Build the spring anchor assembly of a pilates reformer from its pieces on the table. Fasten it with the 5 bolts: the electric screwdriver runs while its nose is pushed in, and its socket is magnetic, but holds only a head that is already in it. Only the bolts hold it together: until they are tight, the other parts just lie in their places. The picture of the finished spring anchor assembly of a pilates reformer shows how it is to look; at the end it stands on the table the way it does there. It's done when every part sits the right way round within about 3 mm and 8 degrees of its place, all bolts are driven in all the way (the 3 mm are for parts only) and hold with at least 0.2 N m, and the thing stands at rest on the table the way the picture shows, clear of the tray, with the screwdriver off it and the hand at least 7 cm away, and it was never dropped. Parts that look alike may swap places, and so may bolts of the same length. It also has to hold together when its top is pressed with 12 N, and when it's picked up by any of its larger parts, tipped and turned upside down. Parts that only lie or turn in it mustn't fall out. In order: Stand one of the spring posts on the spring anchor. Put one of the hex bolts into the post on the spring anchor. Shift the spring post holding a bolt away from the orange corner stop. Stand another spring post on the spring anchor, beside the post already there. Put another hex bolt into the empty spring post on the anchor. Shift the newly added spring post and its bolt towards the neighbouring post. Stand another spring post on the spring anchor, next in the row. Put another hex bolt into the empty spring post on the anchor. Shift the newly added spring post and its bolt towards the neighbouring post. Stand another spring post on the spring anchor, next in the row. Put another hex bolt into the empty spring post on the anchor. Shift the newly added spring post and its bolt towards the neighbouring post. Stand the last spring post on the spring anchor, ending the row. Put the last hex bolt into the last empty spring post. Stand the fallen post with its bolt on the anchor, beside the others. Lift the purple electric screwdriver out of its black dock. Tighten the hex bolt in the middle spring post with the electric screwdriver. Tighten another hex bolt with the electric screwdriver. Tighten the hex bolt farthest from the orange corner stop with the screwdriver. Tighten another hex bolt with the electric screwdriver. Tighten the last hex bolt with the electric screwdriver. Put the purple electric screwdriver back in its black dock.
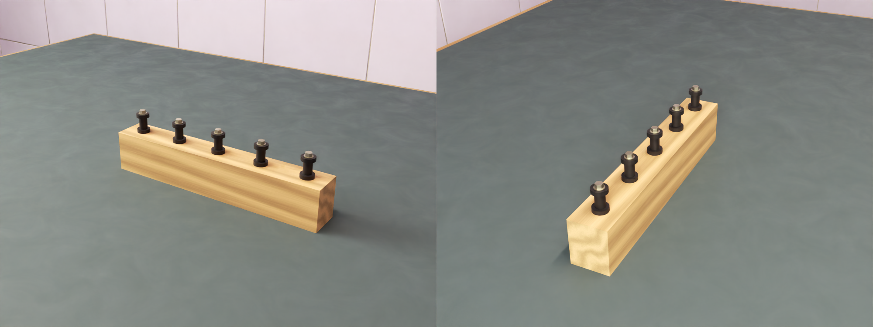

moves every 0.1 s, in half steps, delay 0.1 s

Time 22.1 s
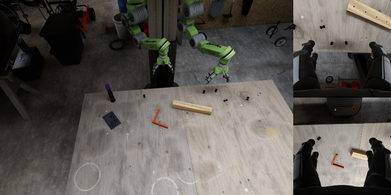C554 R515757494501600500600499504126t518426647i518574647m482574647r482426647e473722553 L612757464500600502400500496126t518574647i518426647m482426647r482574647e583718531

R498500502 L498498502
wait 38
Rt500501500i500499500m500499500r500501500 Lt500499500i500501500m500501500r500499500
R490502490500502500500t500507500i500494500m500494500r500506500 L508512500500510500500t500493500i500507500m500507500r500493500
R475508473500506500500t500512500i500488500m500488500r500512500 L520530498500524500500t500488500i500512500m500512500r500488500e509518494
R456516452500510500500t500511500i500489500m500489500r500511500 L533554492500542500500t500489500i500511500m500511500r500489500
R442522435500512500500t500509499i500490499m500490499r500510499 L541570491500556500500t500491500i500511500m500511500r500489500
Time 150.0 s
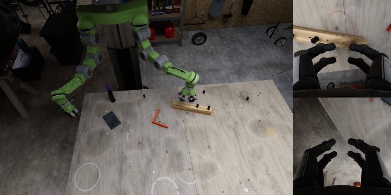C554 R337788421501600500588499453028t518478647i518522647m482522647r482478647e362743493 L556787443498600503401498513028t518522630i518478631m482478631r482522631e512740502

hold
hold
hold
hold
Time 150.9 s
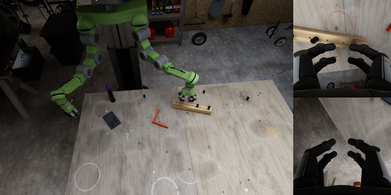C554 R337788421500600500588499453028t518478647i518522647m482522647r482478647e362743493 L556787443498600503401497513028t518522630i518478631m482478631r482522631e512740502

hold
hold
L488500501t500499500i500501500m500501500r500499500
L469502497498498500500
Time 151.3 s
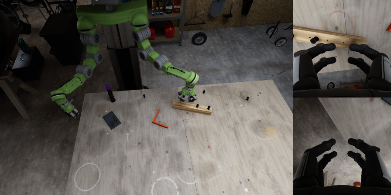C554 R337787421500600500588499453028t518478647i518522647m482522647r482478647e362743493 L556787443498600503401497513028t518522630i518478631m482478631r482522631e512740502

L443506494498494500500
L420510490498492500500
L405512487498492498500
L398514484498490500500
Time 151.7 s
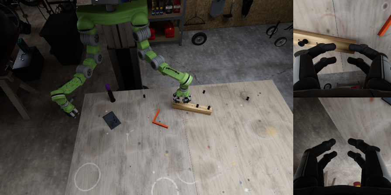C554 R337787421500600500588499453028t518478647i518522647m482522647r482478647e362743493 L543789441498600501400498509026t518521630i518479631m482479631r482521631e506742504

L394514485496490501500e450522515
L395516489496490501500
L395518489496490501500
L396514487498490500500
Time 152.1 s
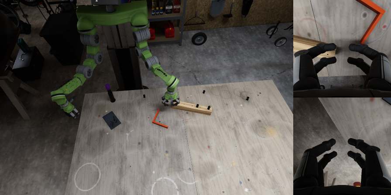C554 R337788421500600500588499453028t518478647i518522647m482522647r482478647e362744493 L522792438499600498400499502026t518521630i518479631m482479631r482521631e495747509

L395516487498490502500
L395516487496490501500
L397518489496490501500e465516510
L399518490496492501500
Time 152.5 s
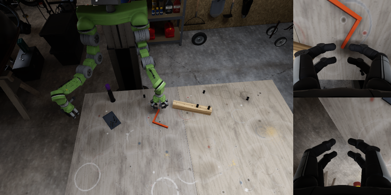C554 R337788421500600500588499453028t518478647i518522647m482522647r482478647e362743493 L500796435500600496400500495026t518521630i518479631m482479631r482521631e486748512

L400518492496490501500
L397516491496490501500
L395516491496490501500
L393514491496490501500
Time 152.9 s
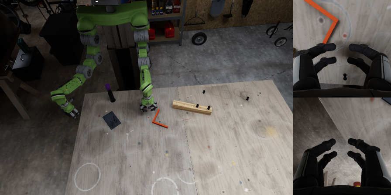C554 R337788421500600500588499453028t518478647i518522647m482522647r482478647e362744493 L479799432501600493401500488026t518521630i518479631m482479631r482521631e479751514

L393512491496490501500
L395512489496492501500
L396512487496492501500e465504479
L398516486496490501500
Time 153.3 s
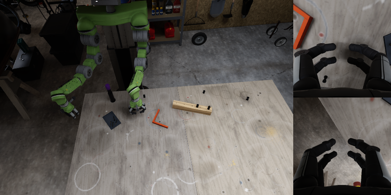C554 R337788421500600500588499453028t518478647i518522647m482522647r482478647e362744493 L458802429502600491402500481026t518521630i518479631m482479631r482521631e472750513

L396516487496490501500
L395510487496490501500
L391508490496490501500
L393512489496490499500
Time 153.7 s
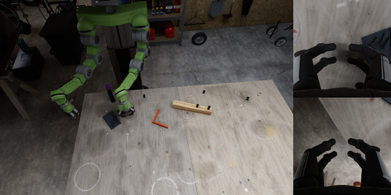C554 R337788421500600500588499453028t518478647i518522647m482522647r482478647e362744493 L436805426503599489403500474026t518521630i518479631m482479631r482521631e464750508

L399514490496492499500
L409512488496492501500e450470468
L428510490496494501500e457452473
L451510493496496501500e468452478
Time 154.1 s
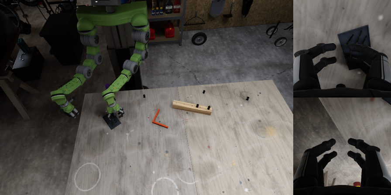C554 R337788421501600500588499453028t518478647i518522647m482522647r482478647e362744493 L415808423505599488405501468026t518521630i518479631m482479631r482521631e453746501

L473512498498498500500
hold
L500502502
hold
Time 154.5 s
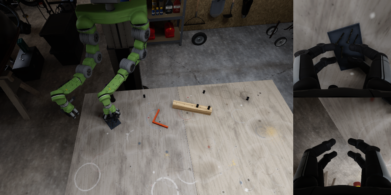C554 R337788421501600500588499453028t518478647i518522647m482522647r482478647e362742493 L410810422506599487406501466026t518521630i518479631m482479631r482521631e448739498

hold
hold
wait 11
L504506499t500495500i500505500m500505500r500495500
L506524492
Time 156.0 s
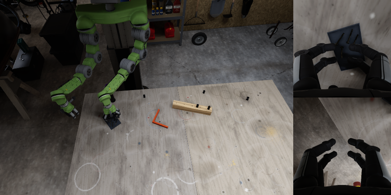C554 R337788421501600500588499453028t518478647i518522647m482522647r482478647e362742493 L410810422505599487406501466026t518521630i518479631m482479631r482521631e448740498

L508540490500502500500i500505500m500505500r500495500e499526488
L506542490t500497500i500504500m500504500r500496500
L503536495498502500500i500503500m500503500r500497500e501534494
Re500492498 L502520498t500497500
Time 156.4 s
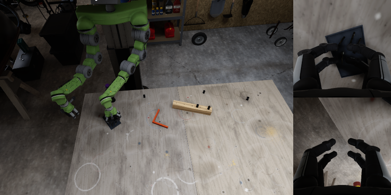C554 R337788421501600500588499453028t518478647i518522647m482522647r482478647e362744493 L411818420506599487406501467016t518516630i518484631m482484631r482516631e448744496

L503518503t500500499i500504498m500504498r500496498
L500502502t500497498i500507497m500507497r500493497
Lt500495497i500510495m500509495r500491495
Lt500499501i500497501m500498501r500502501
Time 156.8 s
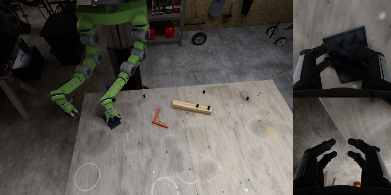C554 R337788421501600500588499453028t518478647i518522647m482522647r482478647e362742493 L411821420505599486405501468009t518514630i518489629m482489629r482511629e448746496

Lm500495503r500505503
Lm500494503r500506503
Lm500497502
Lt500501500i500499501r500501500
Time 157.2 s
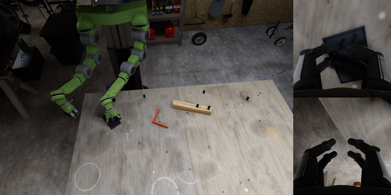C554 R337788421501600500588499453028t518478647i518522647m482522647r482478647e362743493 L411821420505599486405501468009t518513630i518487630m482488630r482513630e448746496

hold
hold
L503498503e500506498
Li500500501
Lm500499500
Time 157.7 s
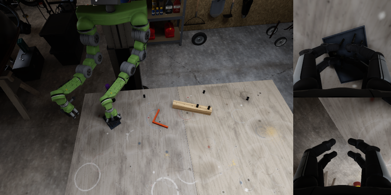C554 R337788421501600500588499453028t518478647i518522647m482522647r482478647e362743493 L411821420505599486405501468011t518514630i518487630m482487631r482514630e448746496

hold
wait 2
Lt500497500i500503500m500503500r500497500
Lt500495500i500505500m500505500r500495500
Lm500505500
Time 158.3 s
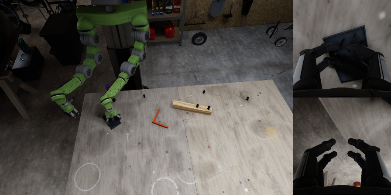C554 R337788421501600500588499453028t518478647i518522647m482522647r482478647e362743493 L411821420505599486405501468009t518513630i518488630m482486631r482513630e448747496

Lt500496500i500505500m500505500r500495500
Lt500497500i500505500m500505500r500495500
Lt500497500m500501500r500500501
Lt500501500i500501500m500501499r500499499
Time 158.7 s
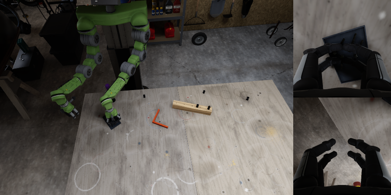C554 R337788421501600500588499453028t518478647i518522647m482522647r482478647e362743493 L411821420505599486405501468000t518508630i518493630m482491631r482508631e448747496

Lt500499498i500503498m500505497r500496497
Lt500498498i500504497m500506497r500494497
Lt500497498i500505497m500506497r500494497
Lm500506497
